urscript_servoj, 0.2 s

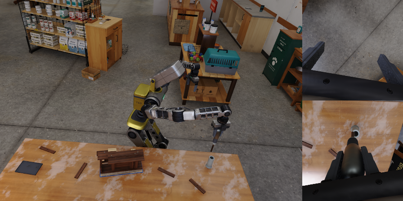R joints 120 28 -111 48 -65 103 -102, 562 -273 319, 0 1 -100, 87 50 0, 34. L joints 127 74 -92 122 -62 112 -86, 299 301 300, -1 1 -100, -64 77 1, 110. Torso joints 337. Base. Camera 375 -1455 1346, -20 79 -58, 95 30 8
servoj([2.0881, 0.4838, -1.9456, 0.8392, -1.1426, 1.7909, -1.7764]) # right
rq_move(176) # right
servoj([2.2125, 1.2903, -1.5981, 2.1348, -1.0770, 1.9616, -1.5026]) # left
rq_move(0) # left
set_torso([0.337])
set_base([0.000, 0.000, 0.0000])

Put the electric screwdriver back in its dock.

servoj([2.0330, 0.4685, -1.9510, 0.7633, -1.1662, 1.7588, -1.8389]) # right
rq_move(199) # right
servoj([2.2130, 1.2917, -1.5978, 2.1359, -1.0762, 1.9620, -1.5025]) # left
